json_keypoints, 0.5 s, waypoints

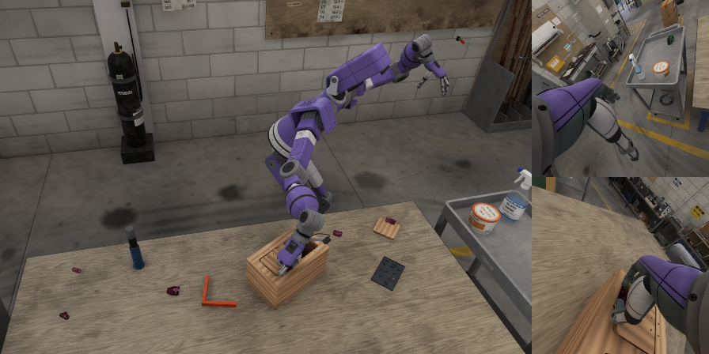R 303 -810 162, -7 3 -100, -24 -97 -2, 16, tips 16 26 105, 17 69 106, 6 45 66, -10 42 59. L 463 281 480, 0 1 -100, -100 0 0, 96, tips 15 12 123, 21 -106 124, 4 -106 125, -13 -107 122. Base. Camera 680 -1657 1386, -38 66 -64, 85 52 3
{"right": {"points": [311.0, -813.5, 281.9, 307.1, -792.0, 162.5, 298.6, -827.0, 161.9], "thumb": [16.4, 25.7, 105.3], "index": [17.2, 68.7, 106.4], "middle": [6.3, 44.6, 66.1], "ring": [-10.2, 42.2, 59.1]}, "left": {"points": [462.4, 280.2, 600.0, 404.5, 281.2, 479.9, 520.5, 281.2, 480.1], "thumb": [15.0, 12.0, 123.1], "index": [21.1, -105.7, 124.2], "middle": [4.0, -106.2, 125.3], "ring": [-12.6, -106.9, 121.5]}, "base": [0.0, 0.0, 0.000]}

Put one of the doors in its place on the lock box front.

{"right": {"points": [310.8, -812.9, 281.9, 306.2, -794.0, 162.5, 298.9, -824.0, 162.0], "thumb": [17.0, 27.8, 105.3], "index": [17.3, 65.8, 106.7], "middle": [6.3, 43.6, 68.1], "ring": [-10.2, 41.1, 61.1]}, "left": {"points": [462.3, 280.1, 600.1, 404.5, 281.1, 480.0, 520.5, 281.1, 480.1]}, "base": [0.0, -0.2, 0.000]}
